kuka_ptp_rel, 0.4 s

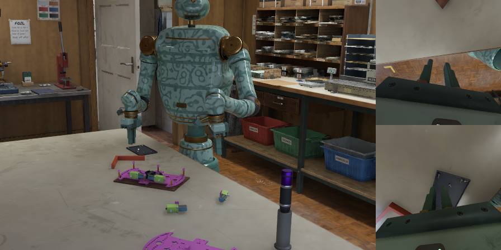R joints 9 10 -24 112 68 -143 -8, 349 -160 44, 0 0 -100, -100 -2 0, 13. L joints 32 28 -11 88 88 -147 15, 472 367 108, -6 6 -100, -79 -62 1, 28. Torso joints 365. Base. Camera 2063 1158 626, -84 -49 -23, -51 86 1

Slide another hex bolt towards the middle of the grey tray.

R: PTP_REL {A1 -4.38, A2 -5.08, A3 8.32, A4 2.55, A5 -3.96, A6 -3.42, A7 17.61}
L: PTP_REL {A1 0.01, A2 -0.03, A3 -0.01, A4 -0.05, A5 -0.07, A6 0.04, A7 -0.05}
